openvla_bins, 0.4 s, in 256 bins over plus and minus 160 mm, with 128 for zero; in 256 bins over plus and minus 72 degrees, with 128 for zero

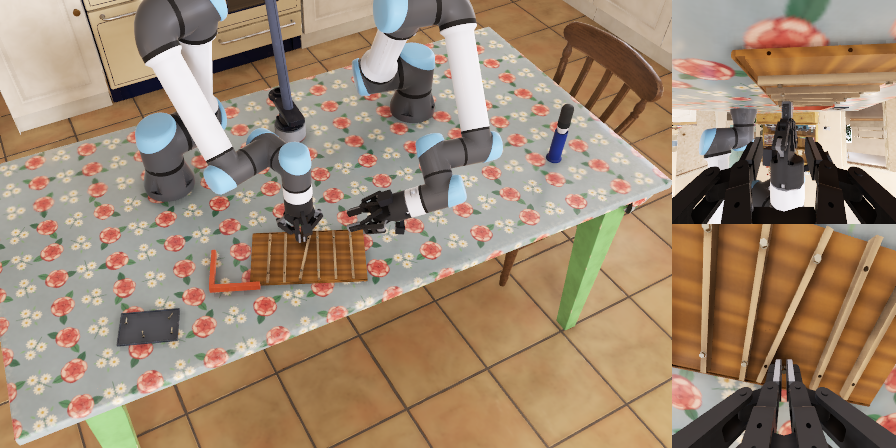R -96 27 1815, 1 69 73, -96 22 -19, 5. L 52 -14 1782, -92 26 28, 0 73 -68, 48. Camera 2151, -1 -68 -73

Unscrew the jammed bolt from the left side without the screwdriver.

128 128 128 128 128 128 1 128 128 128 128 128 128 143
